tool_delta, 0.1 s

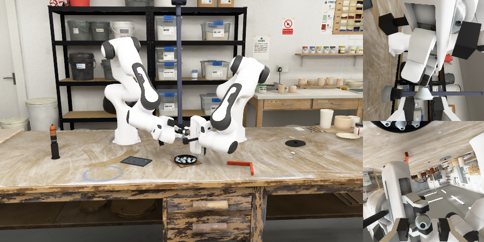R -12 440 1540, 92 36 17, -6 -31 95, 34. L 28 436 1539, -77 -9 63, 1 -99 -14, 22. Camera 618, 0 24 97, 100 0 0

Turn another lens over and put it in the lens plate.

R497500507500500500501 L500500500500500500495
